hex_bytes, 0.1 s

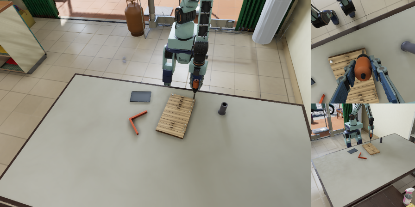R 187 861 780, 1 100 0, 93 -1 -36, 37. Base. Camera 1025, -6 80 60, 100 8 0

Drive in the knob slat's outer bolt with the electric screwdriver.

800800800800800800CDB800800800
